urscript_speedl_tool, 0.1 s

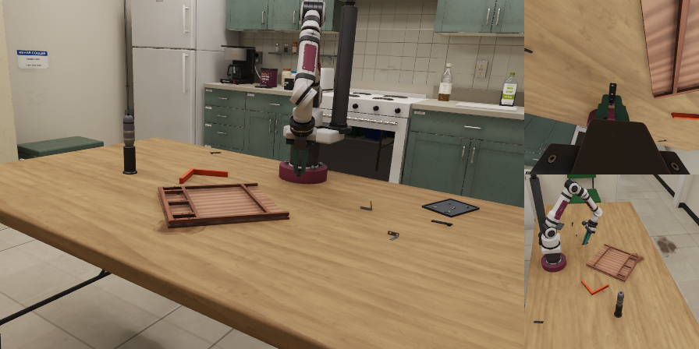R 126 310 1230, 6 90 43, -99 0 15, 11. Camera 406, 1 26 96, 100 -5 0

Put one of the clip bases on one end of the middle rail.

speedl(in_tool([0.053, 0.208, -0.014, 0.28, -0.06, 0.56]), a=5)
rq_move(236)
